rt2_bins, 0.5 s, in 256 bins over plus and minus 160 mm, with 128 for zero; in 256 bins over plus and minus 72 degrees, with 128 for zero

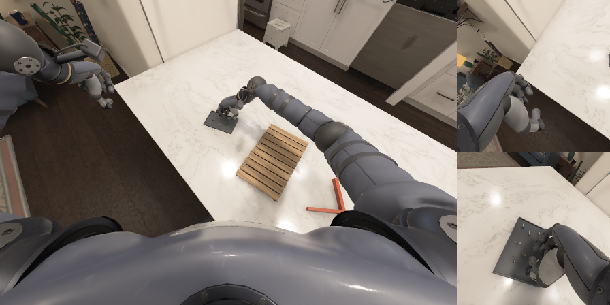R 599 -3 19, -15 8 -98, 50 87 0, 4, tips 18 33 106, 18 61 108, 7 43 74, -10 40 66, -21 39 59. L 470 331 273, 0 0 -100, -98 -21 0, 18, tips 17 -24 106, 17 -70 108, 6 -44 74, -10 -40 66, -22 -39 59. Base. Camera 114 -1 596, 46 -1 -89, -2 -100 0

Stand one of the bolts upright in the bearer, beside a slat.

0 116 134 115 128 128 128 245 128 128 128 128 128 128 128 128 128 128 128 128 128 128 128 128 128 128 128 128 128 208 128 128 128 128 128 128 128 128 128 128 128 128 128 128 128 128 128 128
